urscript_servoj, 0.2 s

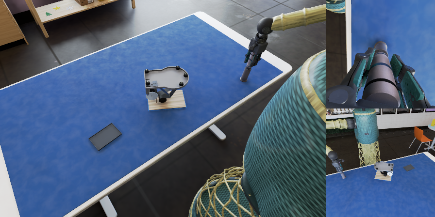R joints 111 64 48 116 -92 -65 -42, 627 -373 152, 0 0 -100, 100 0 0, 34. Torso joints 730. Base. Camera -41 544 981, 55 -27 -79, -44 -90 0
servoj([1.9419, 1.1134, 0.8294, 2.0203, -1.5975, -1.1408, -0.7244])
rq_move(178)
set_torso([0.730])
set_base([0.000, 0.000, 0.0000])

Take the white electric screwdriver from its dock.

servoj([1.9420, 1.1154, 0.8289, 2.0206, -1.5995, -1.1387, -0.7249])
rq_move(255)
set_base([0.000, 0.000, -0.0001])
